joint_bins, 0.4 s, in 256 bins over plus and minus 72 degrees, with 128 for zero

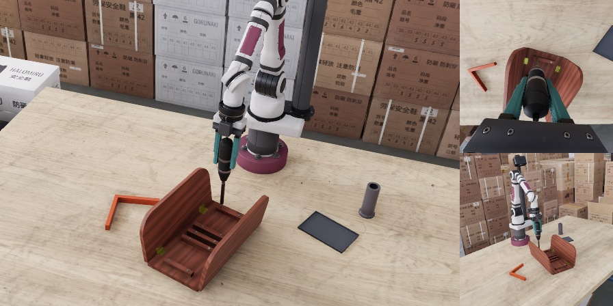R joints 10 3 125 -14 52 -16, 309 -54 195, 12 -2 -99, 14 99 0, 37. Camera 1606 226 1195, -79 -16 -59, -25 97 7

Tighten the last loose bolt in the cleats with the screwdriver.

128 128 128 129 127 128 88
